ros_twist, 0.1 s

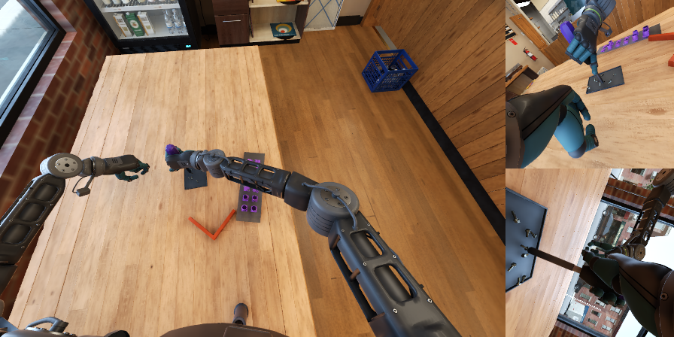R 522 349 133, 73 62 -29, -64 77 0, 0, tips 65 95 79, 21 29 72, 5 27 64, -11 31 65. L 421 479 72, 0 0 -100, -71 71 0, 3, tips 18 -34 107, 18 -60 108, 6 -43 74, -10 -40 66. Base. Head 7 66. Camera 219 7 707, 41 5 -91, 12 -99 0

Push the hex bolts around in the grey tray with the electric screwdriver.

right_twist: {linear: {x: -0.001, y: -0.001, z: -0.006}, angular: {x: 0.00, y: 0.00, z: 0.00}}
right_gripper: {position: 0.000}
right_thumb: {thumb_x: 0.000, thumb_y: 0.000, thumb_z: 0.000}
right_index: {index_x: 0.000, index_y: 0.000, index_z: 0.000}
right_middle: {middle_x: 0.000, middle_y: 0.000, middle_z: 0.000}
right_ring: {ring_x: 0.000, ring_y: 0.000, ring_z: 0.000}
left_twist: {linear: {x: 0.000, y: 0.000, z: 0.000}, angular: {x: 0.00, y: 0.00, z: 0.00}}
left_gripper: {position: 0.003}
left_thumb: {thumb_x: 0.000, thumb_y: 0.000, thumb_z: 0.000}
left_index: {index_x: 0.000, index_y: 0.000, index_z: 0.000}
left_middle: {middle_x: 0.000, middle_y: 0.000, middle_z: 0.000}
left_ring: {ring_x: 0.000, ring_y: 0.000, ring_z: 0.000}
cmd_vel: {linear: {x: 0.000, y: 0.000}, angular: {z: 0.00}}
head: {pan: 0.00, tilt: 0.00}
